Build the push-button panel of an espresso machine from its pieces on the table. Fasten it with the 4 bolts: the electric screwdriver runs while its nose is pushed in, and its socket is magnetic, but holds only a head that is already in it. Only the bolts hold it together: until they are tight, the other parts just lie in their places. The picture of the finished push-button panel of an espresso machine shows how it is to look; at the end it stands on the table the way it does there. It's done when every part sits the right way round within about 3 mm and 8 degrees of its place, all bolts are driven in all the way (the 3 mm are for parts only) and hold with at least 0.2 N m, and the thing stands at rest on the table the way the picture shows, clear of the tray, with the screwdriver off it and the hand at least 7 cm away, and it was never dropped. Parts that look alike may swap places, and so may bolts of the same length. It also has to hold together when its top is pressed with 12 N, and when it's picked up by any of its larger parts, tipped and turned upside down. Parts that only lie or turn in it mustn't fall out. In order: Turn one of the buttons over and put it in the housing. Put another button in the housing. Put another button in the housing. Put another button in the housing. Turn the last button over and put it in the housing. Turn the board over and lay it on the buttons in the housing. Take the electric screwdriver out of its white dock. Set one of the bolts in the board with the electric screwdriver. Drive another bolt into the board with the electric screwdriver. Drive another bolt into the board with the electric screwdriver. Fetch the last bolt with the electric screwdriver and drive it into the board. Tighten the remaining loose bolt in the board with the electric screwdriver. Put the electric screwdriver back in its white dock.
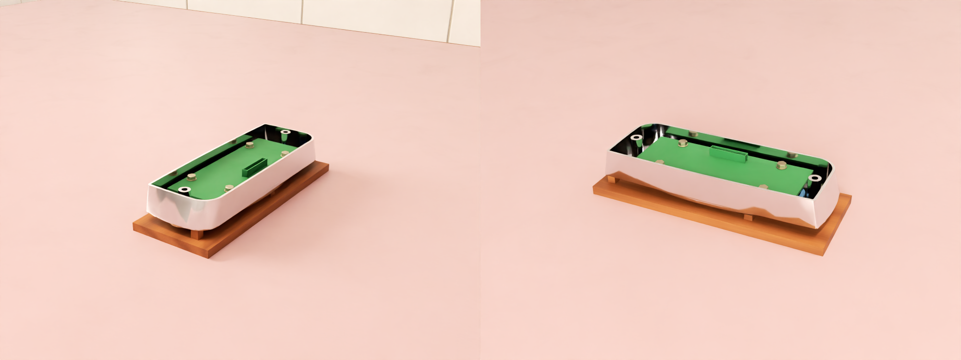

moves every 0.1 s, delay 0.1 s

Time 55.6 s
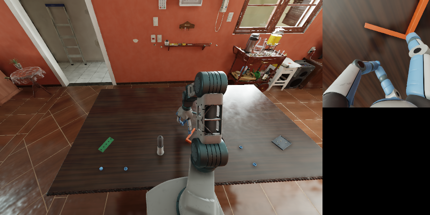C545 R545683394500600502407500463000t500494658i597500656m500509658r402500656e545564345 E489544

R547507490499502500500
R541511493500502500500
R532510495
R519507496500501500500
hold
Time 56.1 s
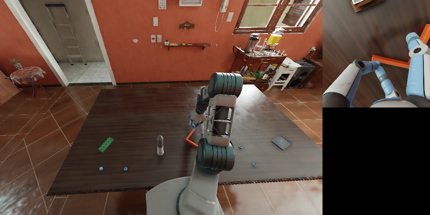C545 R567686390500600501406500466000t500494658i597500656m500509658r402500656e559565344 E489544

R502500500
hold
hold
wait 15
Rt500509495i501500500m500485492
R497505501t500517489i505500498m500473482r496500498
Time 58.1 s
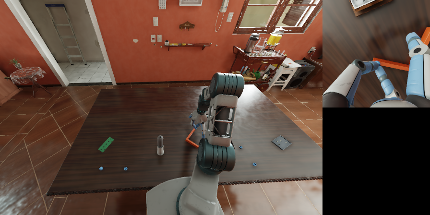C545 R568687390500600501406500467000t500494658i597500656m500509658r402500656e560566344 E489544

R493512502t500526481m500461468
R493514503t500529478i502500499m500458463r498500499
R496512502i499500501r501500500
R499507501i497500501r502500501
R499504500r502500501
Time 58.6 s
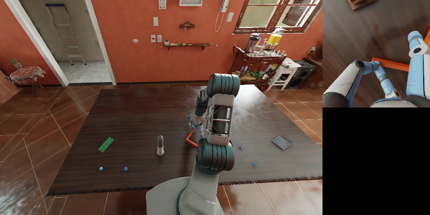C545 R566692390500600501406500467000t500495657i601500654m500507657r400500655e559568348 E489544

Rt500522483i502500499m500466471r497500499
Rt500505493i514500492m500487488r486500492
Rt500487500i517500490m500510499r482500489
Rt500484501i514500491m500516501
Ri514500490m500515503r487500490
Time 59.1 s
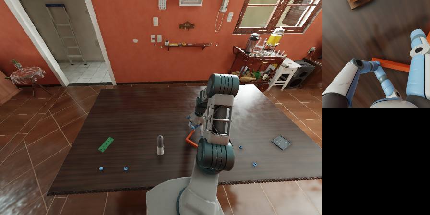C545 R565692391500600501406500467000t500492654i609500650m500507654r391500650e559569348 E489544

Rt500492502i511500491m500513504r490500492
Rm500505502
hold
R501500500500504500500
R501500500500510500500
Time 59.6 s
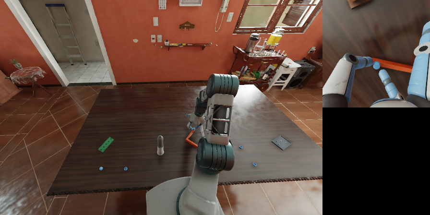C545 R565693391500600501406500467027t500477658i623500639m500523658r377500639e559569348 E489544

R500500500500517500500
R500501500500522500500
R500501500500525500500
R500501500500527500500
R500501499500526500500
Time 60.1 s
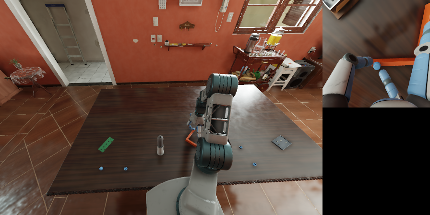C545 R565693390500600501400500503027t500477658i624500638m500523658r376500639e558569349 E489544

R500501499500524500500
R500501500500522500500
R500502500500521500500
R500504500500522500500
R500505500500524500500
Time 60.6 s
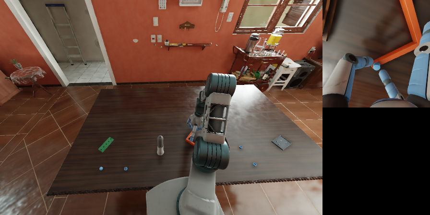C545 R565694390500600501409499541027t500477658i624500638m500523658r376500639e558569350 E489544

R500503500500518500500
hold
hold
hold
hold
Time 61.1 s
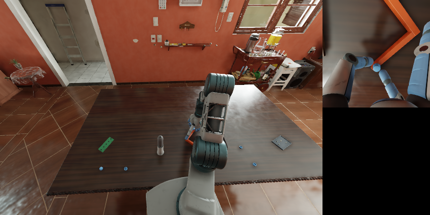C545 R565695390500600501422499562027t500477658i624500638m500523658r376500639e557570351 E489544

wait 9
R499500501t500503500m500496500
R498500501t500505500m500494500
Rt500506500m500493500
Rt500506500m500493500
Rt500506500m500493499
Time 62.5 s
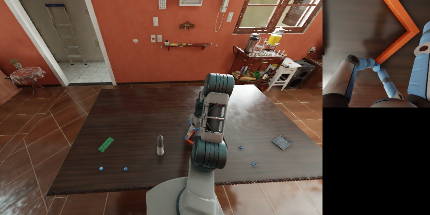C545 R565695391500600501422499562015t500483658i624500638m500517659r376500639e557570351 E489544

Rt500502499m500496498
Rt500502498i498500502m500496497r502500501
Ri497500503r503500502
Rr504500503
Ri497500502r504500504
Rr502500502
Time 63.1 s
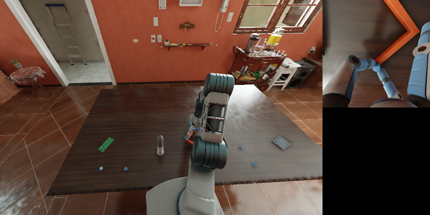C545 R565695391500600501422499562014t500483657i621500641m500516658r380500641e557570351 E489544

Ri498500501r504500503
Ri496500503r502500501
R502499501498501501500i497500503
R504498503496501503500r501500501
R506497505496500503500
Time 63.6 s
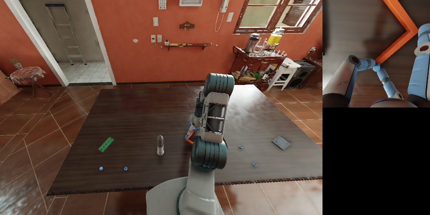C545 R565695391499600499422500563014t500483657i617500644m500516658r383500644e557570351 E489544

R507497506
R506499506i501500499
R504501505
R503502504
R502503502i499500501
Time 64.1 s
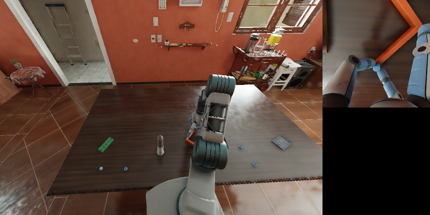C545 R568694394497600497422500562014t500483657i617500644m500516658r384500645e560572352 E489544

R501504501
R501504501
R500504501i502500498
R500504500
R500504500
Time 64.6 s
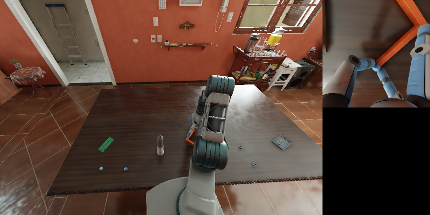C545 R569696394497600497422500562014t500483657i617500644m500516658r384500645e560574354 E489544

R499504499
R499503499
R499502498
R499502499
R499502499
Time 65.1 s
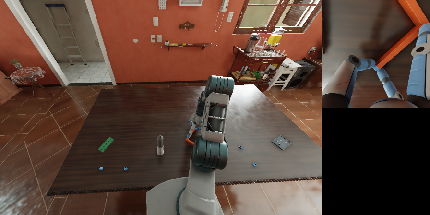C545 R568698394497600497422500562013t500484657i619500643m500516657r384500645e560575354 E489544

R499502500
R500501501
R502500506501500499500
R504497511503500497500
R503497517504500497500
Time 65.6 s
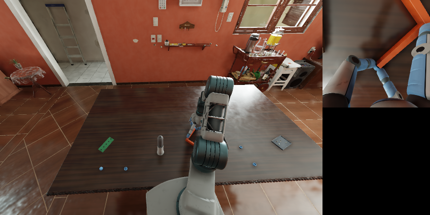C545 R569698395498600498422500562013t500484657i619500643m500516657r384500645e560575355 E489544

R499498523m500498499
R496501522
R496504515
R498504507
hold
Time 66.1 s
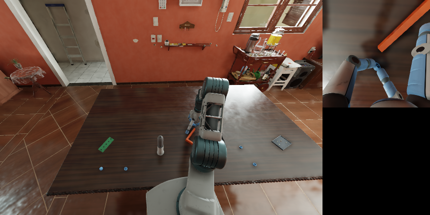C545 R568699405500600500422500562013t500484657i619500643m500516657r384500645e558579359 E489544

hold
hold
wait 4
Rt500501500m500499500
Rt500501500m500499500
Rt500498500m500502500
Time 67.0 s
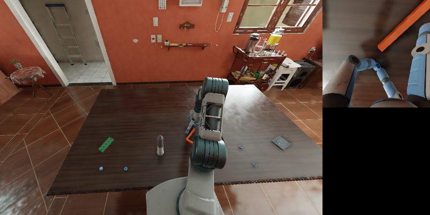C545 R568699405500600501422500562013t500484657i619500643m500516657r384500645e558579359 E489544

Rt500496500m500504500
Rt500494500m500505500
Rm500505500
Rm500504500
Rt500497500m500503500
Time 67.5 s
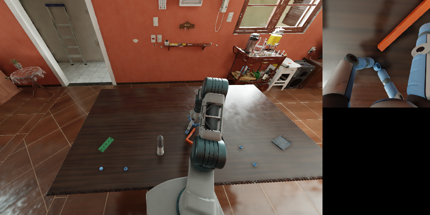C545 R568699405500600501422500562021t500479657i619500643m500520657r384500645e558579359 E489544

R497498499
R490493496
R485491497t500500501i502500499r497500498
R485493504i503500497r495500496
R491497510t500501500i504500496r494500495
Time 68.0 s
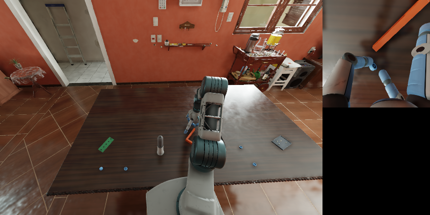C545 R565696404500600501422500562027t500476657i619500643m500522657r383500645e556577357 E489544

R499500510r495500496
R504500508i503500497
R506500507r498500498
R506498507
R507493508r499500499
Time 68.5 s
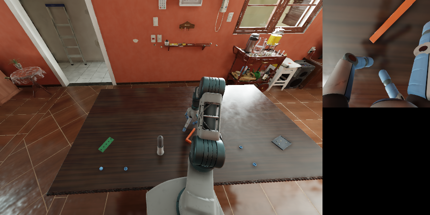C545 R564696409500600500422500562026t500478657i624500638m500522657r377500639e555579359 E489544

R509486506500501500500t500504500m500496500r499500499
R510481501500504500500
R513482495500507500500t500502500m500498500
R517490490500510500500t500505498i499500501m500492497r501500501
R517497491500510500500t500511495i496500504m500483492r504500503
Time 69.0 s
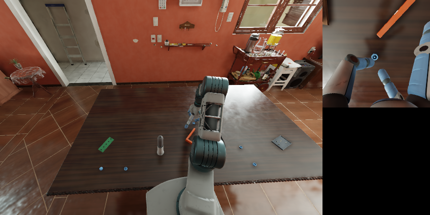C545 R570688409500600501426500568019t500481657i624500638m500519657r376500638e558575356 E489544

R510499495500506500500t500514493i493500506m500478488r507500506
Rt500510495i493500506m500485492r507500506
R499500500t500492504i503500497m500512506r496500497
Rm500513507
Rt500492504
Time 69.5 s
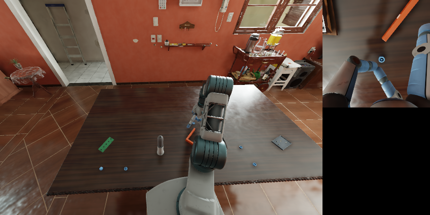C545 R573688407500600501432499573000t500490653i618500643m500506651r382500643e560575355 E489544

hold
hold
hold
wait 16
R499502500
R494510501
